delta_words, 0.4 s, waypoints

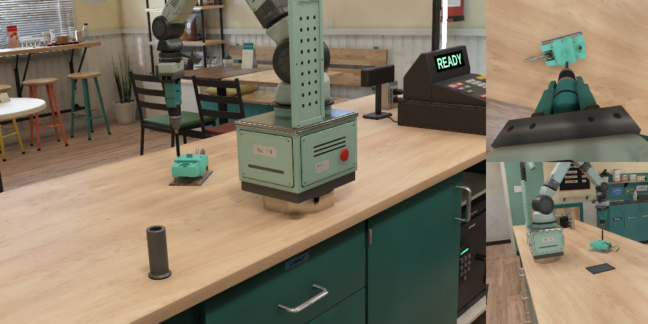R -226 309 1914, 0 100 0, -24 0 -97, 36. Camera 552, -1 26 97, 100 5 0

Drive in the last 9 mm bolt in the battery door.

R left 1 down 1 near 1 tipaway 0 close 9
